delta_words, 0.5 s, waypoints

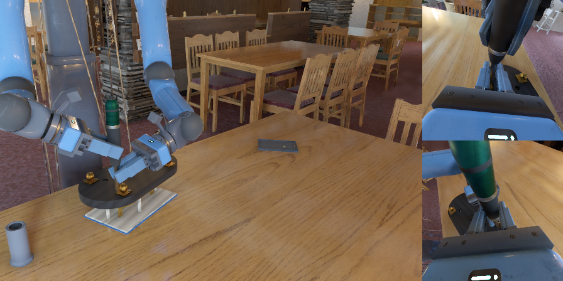R -208 355 794, 79 49 36, 41 1 -91, 30. L -204 421 798, -71 33 -62, -66 0 75, 16. Base. Camera 573, 1 38 92, 100 -3 0

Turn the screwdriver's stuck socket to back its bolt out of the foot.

R left 1 down 3 away 2 tipnear 1 cw 12 close 30 L left 1 cw 5 B500500500
